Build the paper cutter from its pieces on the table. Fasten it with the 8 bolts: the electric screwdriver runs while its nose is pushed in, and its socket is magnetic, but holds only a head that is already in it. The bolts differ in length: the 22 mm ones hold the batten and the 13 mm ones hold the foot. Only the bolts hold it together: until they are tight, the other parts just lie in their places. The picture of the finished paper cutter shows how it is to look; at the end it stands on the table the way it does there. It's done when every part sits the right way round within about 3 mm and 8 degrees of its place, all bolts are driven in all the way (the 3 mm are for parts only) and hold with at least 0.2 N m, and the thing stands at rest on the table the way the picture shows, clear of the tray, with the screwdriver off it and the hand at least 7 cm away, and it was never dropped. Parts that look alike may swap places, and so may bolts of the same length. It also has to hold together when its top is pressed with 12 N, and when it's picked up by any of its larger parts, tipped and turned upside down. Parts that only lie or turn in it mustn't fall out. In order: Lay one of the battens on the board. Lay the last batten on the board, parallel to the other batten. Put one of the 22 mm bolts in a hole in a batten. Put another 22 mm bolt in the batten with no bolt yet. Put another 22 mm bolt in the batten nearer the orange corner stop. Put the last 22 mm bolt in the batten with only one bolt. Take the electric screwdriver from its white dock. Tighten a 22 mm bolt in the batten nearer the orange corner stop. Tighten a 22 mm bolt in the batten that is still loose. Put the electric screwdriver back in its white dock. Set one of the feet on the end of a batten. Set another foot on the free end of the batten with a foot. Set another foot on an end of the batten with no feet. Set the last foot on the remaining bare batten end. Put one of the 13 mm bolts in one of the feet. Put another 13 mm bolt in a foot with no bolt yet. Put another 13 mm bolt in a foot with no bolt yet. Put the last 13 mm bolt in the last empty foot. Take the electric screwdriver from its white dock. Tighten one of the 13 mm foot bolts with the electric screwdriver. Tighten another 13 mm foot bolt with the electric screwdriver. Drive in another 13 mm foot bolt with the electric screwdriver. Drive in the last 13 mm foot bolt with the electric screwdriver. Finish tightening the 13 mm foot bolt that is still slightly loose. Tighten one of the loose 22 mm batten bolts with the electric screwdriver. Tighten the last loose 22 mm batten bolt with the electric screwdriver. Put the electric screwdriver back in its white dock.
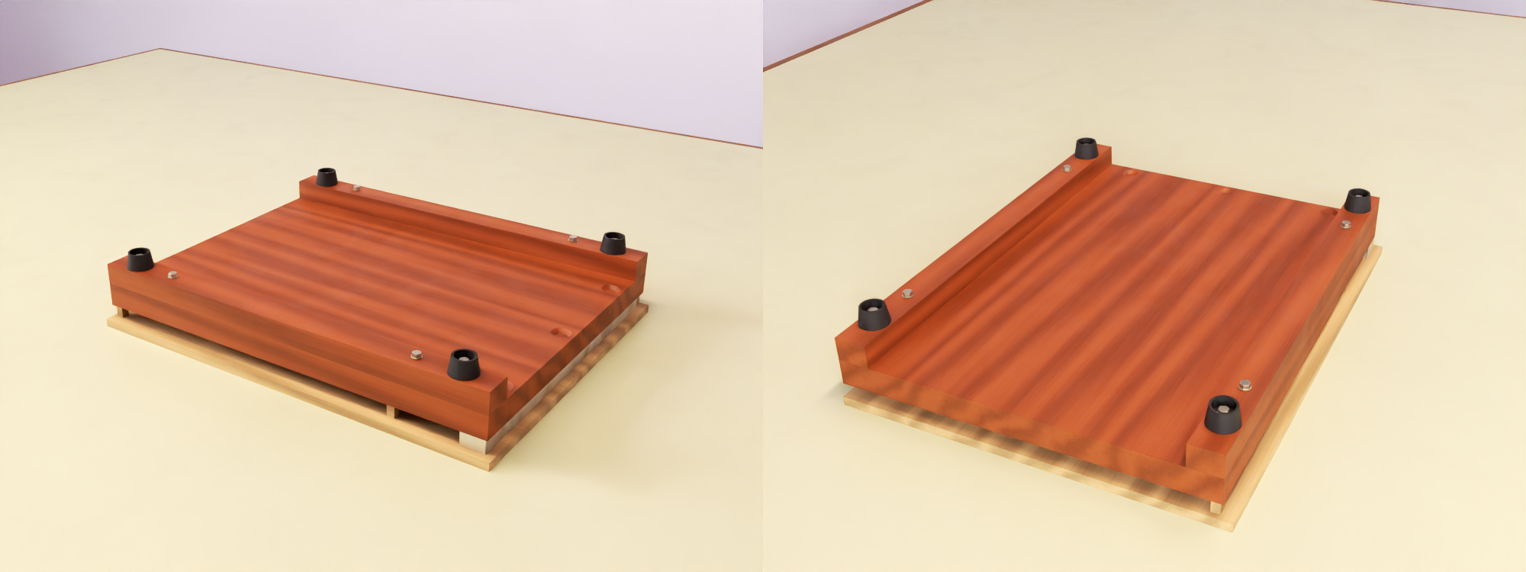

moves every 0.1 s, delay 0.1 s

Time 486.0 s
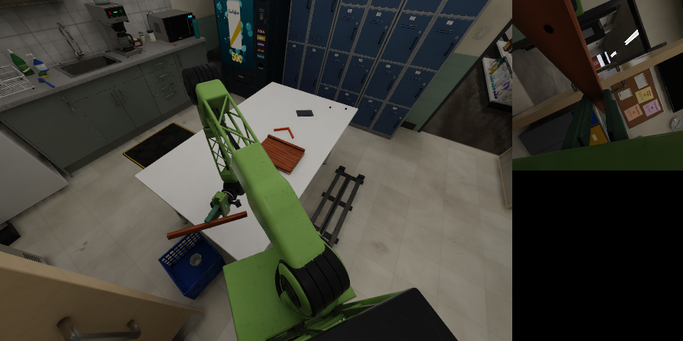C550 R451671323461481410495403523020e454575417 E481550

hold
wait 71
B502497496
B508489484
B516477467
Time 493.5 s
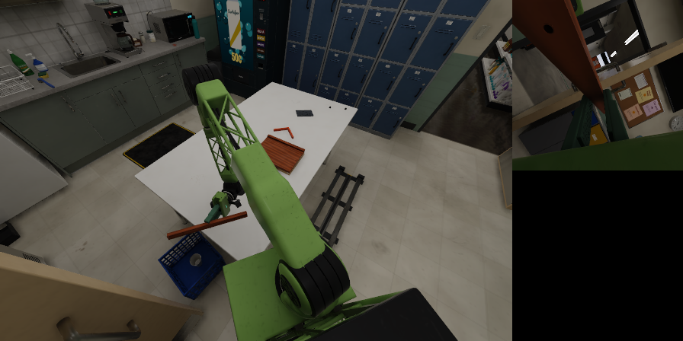C549 R451671324462481410495403522020e455575417 E481550

B525466452
B532460442
B534459440
B533464444
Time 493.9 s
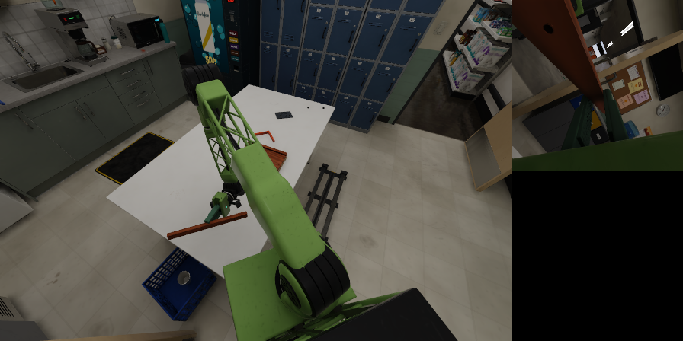C550 R451671323461481410495403523020e460575421 E481550

B528473455
B519483470
B507494488
hold
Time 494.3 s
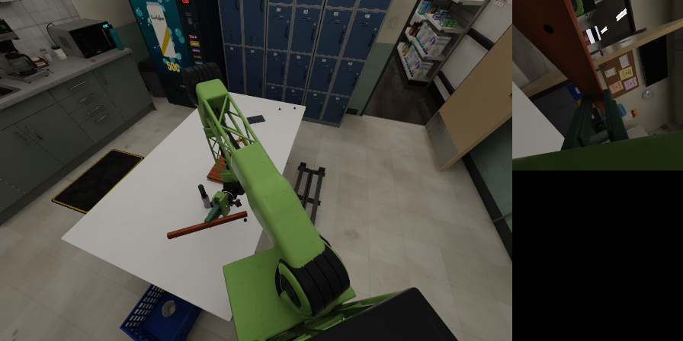C550 R451671323461481410495403523020e454575416 E481550

hold
hold
R500500501
hold
